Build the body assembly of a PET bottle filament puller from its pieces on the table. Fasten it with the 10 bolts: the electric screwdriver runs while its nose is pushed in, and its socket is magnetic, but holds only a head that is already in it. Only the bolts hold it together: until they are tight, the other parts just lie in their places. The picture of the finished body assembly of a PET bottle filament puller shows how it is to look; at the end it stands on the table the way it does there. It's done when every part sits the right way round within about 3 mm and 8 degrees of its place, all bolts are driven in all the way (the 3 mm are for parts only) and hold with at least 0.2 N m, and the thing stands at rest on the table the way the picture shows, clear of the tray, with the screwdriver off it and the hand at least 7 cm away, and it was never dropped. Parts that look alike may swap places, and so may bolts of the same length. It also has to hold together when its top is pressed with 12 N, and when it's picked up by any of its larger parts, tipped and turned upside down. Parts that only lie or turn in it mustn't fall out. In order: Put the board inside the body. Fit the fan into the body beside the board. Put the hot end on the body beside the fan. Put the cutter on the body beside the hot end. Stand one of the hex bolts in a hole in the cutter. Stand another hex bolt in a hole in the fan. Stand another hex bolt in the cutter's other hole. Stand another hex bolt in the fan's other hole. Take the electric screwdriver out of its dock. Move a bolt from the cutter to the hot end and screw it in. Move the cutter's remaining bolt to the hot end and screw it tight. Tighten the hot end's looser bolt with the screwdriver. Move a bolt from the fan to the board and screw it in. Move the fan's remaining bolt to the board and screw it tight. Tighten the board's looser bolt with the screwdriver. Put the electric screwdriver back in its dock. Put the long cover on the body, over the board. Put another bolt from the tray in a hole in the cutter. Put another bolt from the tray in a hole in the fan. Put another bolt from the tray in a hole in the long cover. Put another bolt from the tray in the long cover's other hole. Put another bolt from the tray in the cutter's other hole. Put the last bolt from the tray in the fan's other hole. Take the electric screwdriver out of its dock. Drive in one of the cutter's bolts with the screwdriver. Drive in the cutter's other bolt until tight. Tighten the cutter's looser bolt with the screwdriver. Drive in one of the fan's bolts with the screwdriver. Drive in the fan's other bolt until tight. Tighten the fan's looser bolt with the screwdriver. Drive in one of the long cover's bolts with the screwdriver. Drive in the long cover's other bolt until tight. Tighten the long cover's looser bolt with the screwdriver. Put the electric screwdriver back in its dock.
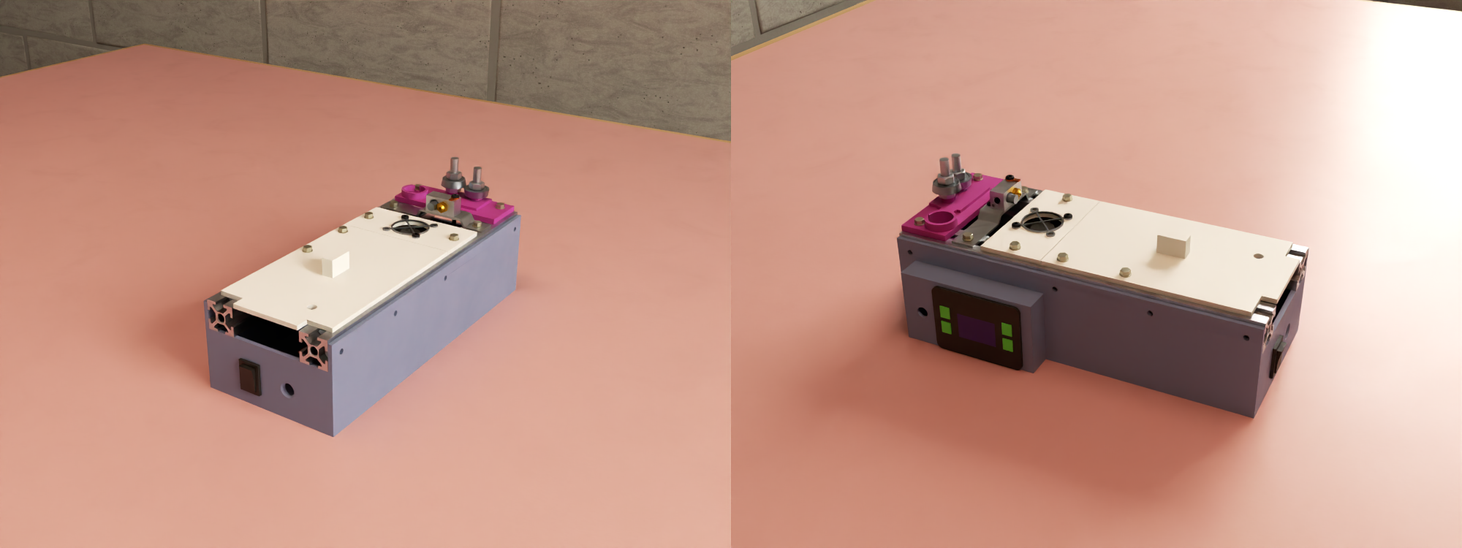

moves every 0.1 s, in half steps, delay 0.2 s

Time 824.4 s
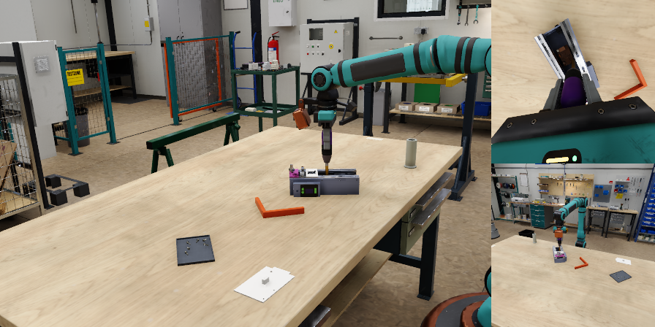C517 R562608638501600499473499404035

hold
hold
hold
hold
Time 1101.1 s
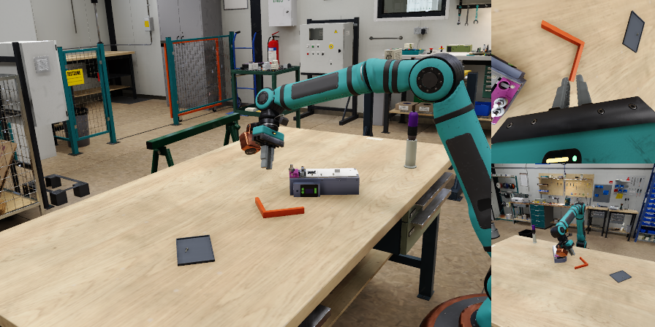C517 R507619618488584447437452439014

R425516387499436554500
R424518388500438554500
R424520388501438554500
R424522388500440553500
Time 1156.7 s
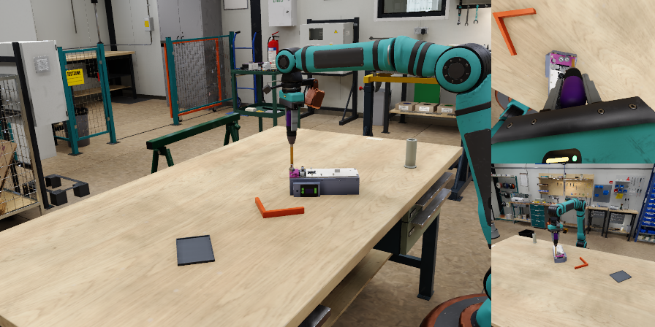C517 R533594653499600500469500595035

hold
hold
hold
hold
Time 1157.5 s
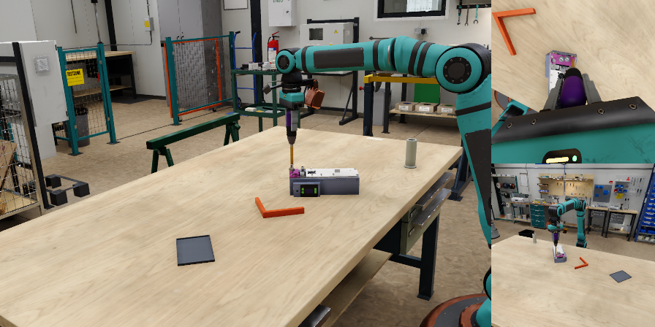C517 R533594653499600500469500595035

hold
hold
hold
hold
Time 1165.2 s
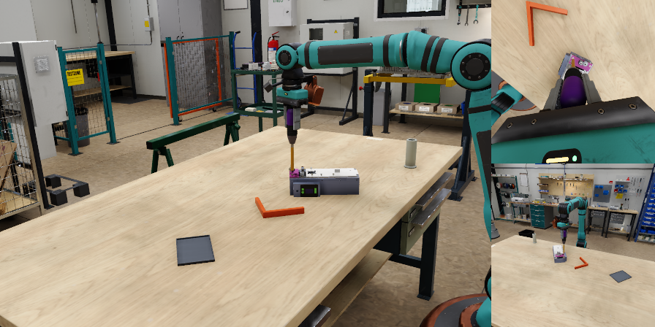C517 R532590635499600500445499584035

R499506497
hold
hold
R501500498
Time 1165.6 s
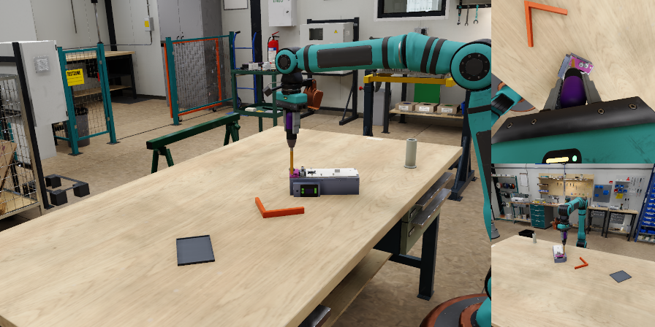C517 R531593635499600500445499584035

hold
hold
hold
hold
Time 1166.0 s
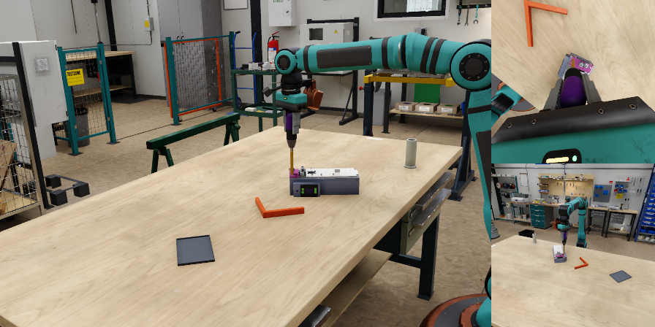C517 R531593635499600500445499584035

hold
R501500498
hold
hold
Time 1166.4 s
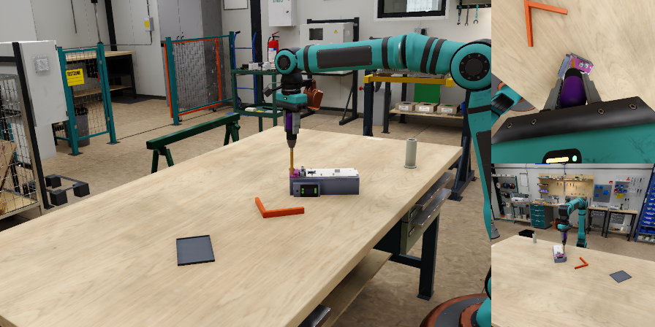C517 R531593635499600500445499584035

hold
hold
hold
hold
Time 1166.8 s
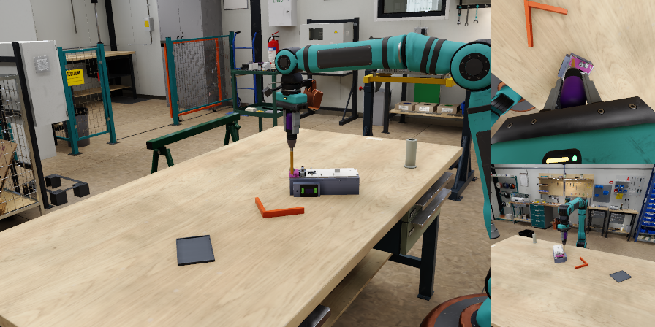C517 R531593635499600500445499584035

hold
hold
R501500498499492502500
R503500499499460502500
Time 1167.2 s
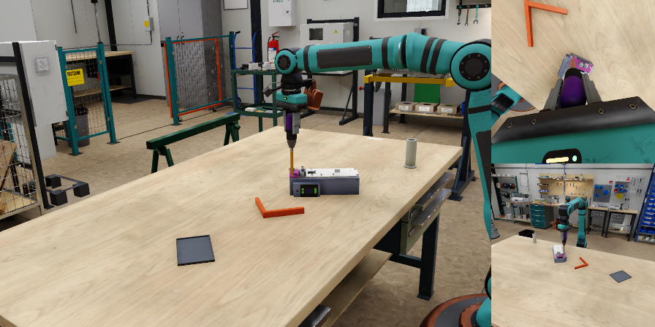C517 R531593635499600500445499584035

R502498501497428501500
R500498500498404499500
R497498500500396500500
R499498498498394501500
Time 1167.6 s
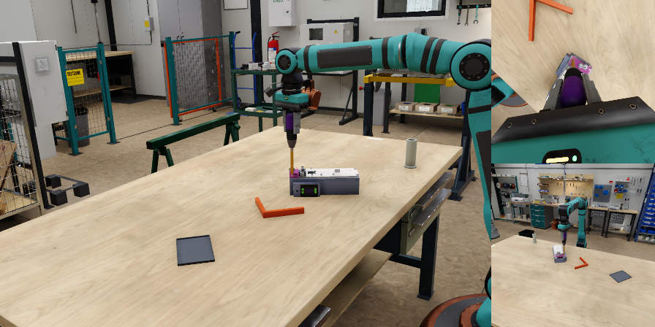C517 R531593635499600499430500572035

R499500498499394503500
R499500498498394501500
R498500498498394502500
R498500498498394502500
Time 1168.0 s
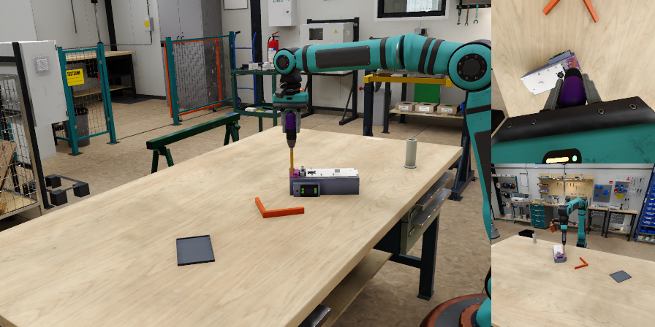C517 R531593635500600498401500517035

R500496498498394502500
R501496498497394501500
R501496498497402501500
R501496498499434502500
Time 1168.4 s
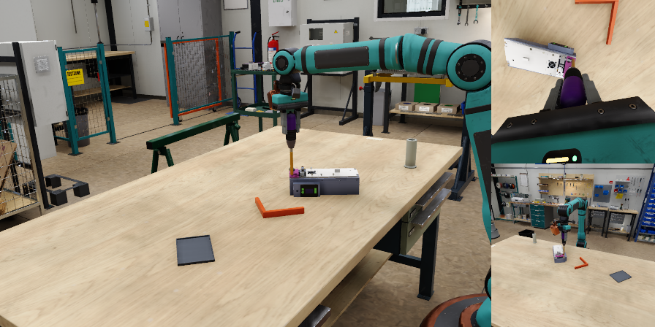C517 R531593635501600498411500454035

hold
hold
hold
hold
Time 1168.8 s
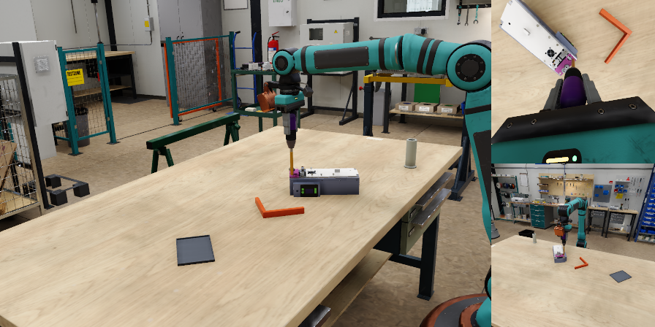C517 R531593635501600498440499420035

hold
hold
hold
hold
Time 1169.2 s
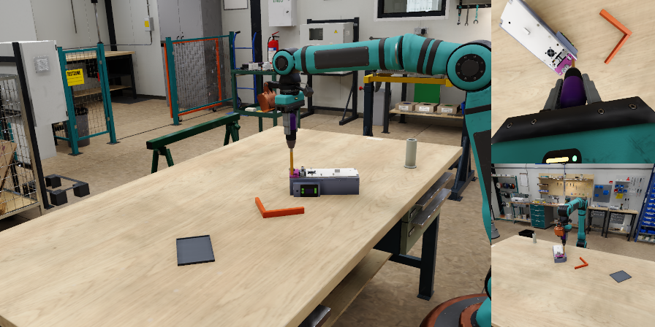C517 R531593635501600498440499420035

hold
hold
R500498497
R500500497
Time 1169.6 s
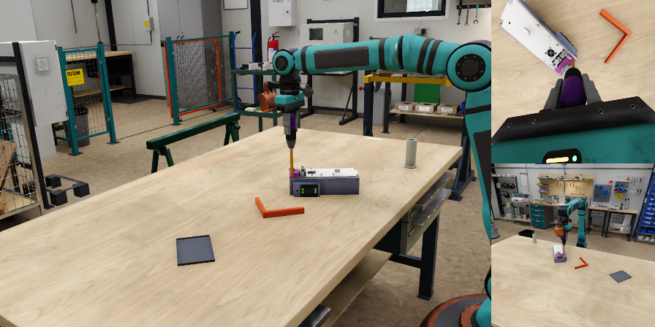C517 R531593635501600498440499420035

R500504497
hold
R500506497
hold
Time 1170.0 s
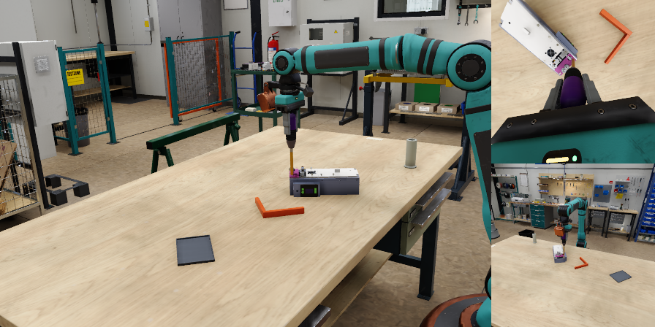C517 R531593635501600499440499420035

R499504498
hold
hold
hold
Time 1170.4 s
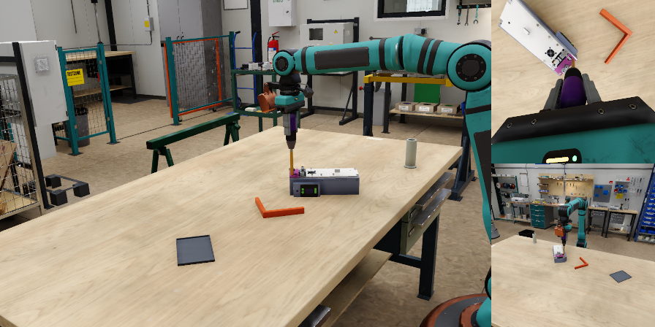C517 R531594635501600499440500420035

hold
hold
R502504499
hold
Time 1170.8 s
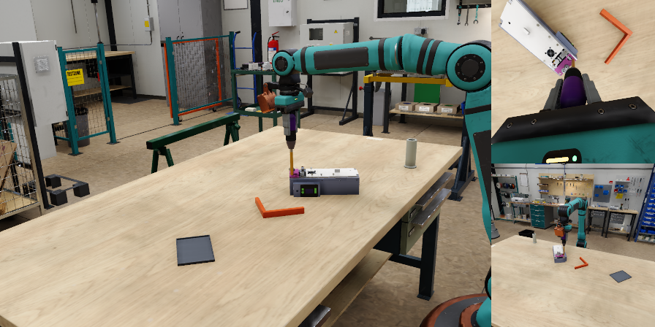C517 R531594635501600499440500420035

hold
hold
hold
hold
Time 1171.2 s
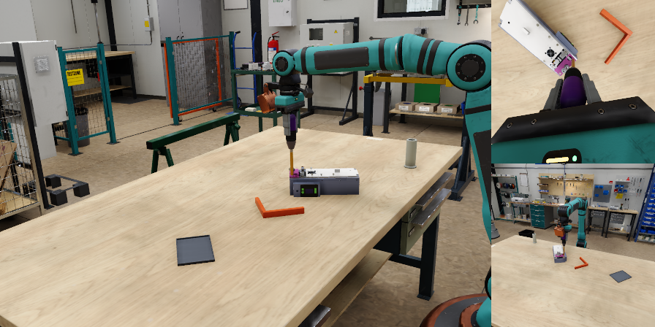C517 R531594635501600498440499420035

hold
R500504497
hold
hold
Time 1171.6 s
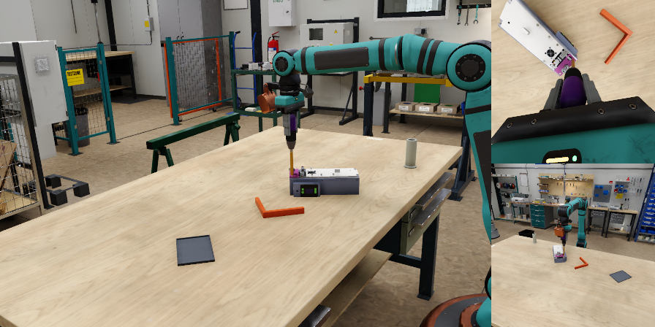C517 R531594635501600498440499420035

hold
R500504497
hold
hold
